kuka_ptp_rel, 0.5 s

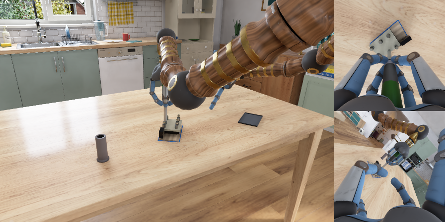R joints 54 50 -74 50 138 -94 -14, 713 -283 194, 0 100 0, 100 0 0, 19, tips 0 -19 162, 146 0 157, 0 20 163, -146 0 158. L joints 3 48 -42 73 31 -110 -6, 760 -2 140, -1 2 -100, -71 71 2, 18, tips 0 20 176, 18 0 175, -1 -17 175, -19 1 175. Torso joints 383. Base. Camera 19 726 524, 66 -65 -38, -70 -71 0

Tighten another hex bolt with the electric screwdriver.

R: PTP_REL {A1 0.48, A2 -0.15, A3 -0.12, A4 0.76, A5 -0.14, A6 0.20, A7 0.21}
R: GRIP(19.7)
L: PTP_REL {A1 0.76, A2 0.52, A3 0.75, A4 3.75, A5 0.61, A6 -3.85, A7 0.77}
L: GRIP(2.5)
